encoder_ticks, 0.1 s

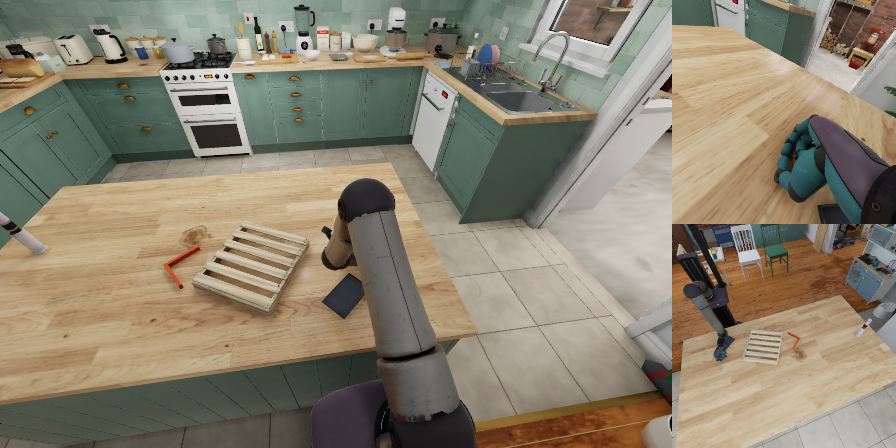R joints -8 62 4 94 81 -38 -4, 631 6 -4, 36 10 -93, 34 -94 3, 0, tips 18 37 106, 19 53 108, 6 43 70, -10 41 62, -21 40 56. Torso joints 682. Base. Camera 24 144 810, 70 -9 -71, -13 -99 0
1960,2756,2094,3117,2973,1617,2007,0,18,37,106,19,53,108,6,43,70,-10,41,62,-21,40,56,682,0,0,2048

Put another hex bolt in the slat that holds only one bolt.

1960,2751,2095,3120,2975,1617,2003,0,18,38,105,19,53,107,6,43,70,-10,41,61,-21,40,56,682,0,0,2048
